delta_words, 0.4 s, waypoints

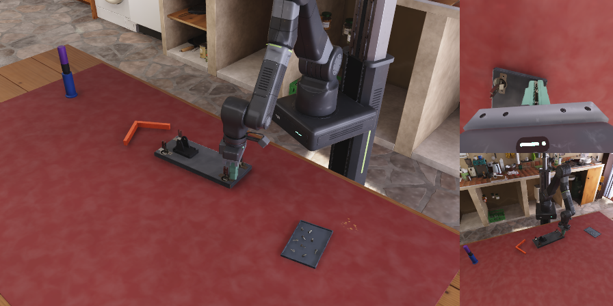R 11 929 1177, -3 100 1, -25 0 -97, 6. Base. Camera 971, 0 59 81, 100 0 0

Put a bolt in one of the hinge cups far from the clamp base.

R left 1 down 4 close 6 B500500500
